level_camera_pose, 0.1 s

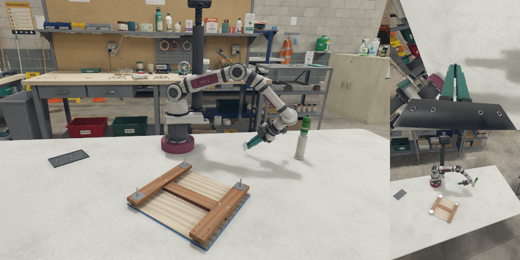R 266 470 1018, -53 74 43, 16 58 -80, 5. Camera 1278, 1 36 93, 100 -2 0
R567617505447574543516558420005

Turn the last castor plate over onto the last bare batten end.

R564617500457571555511565425000
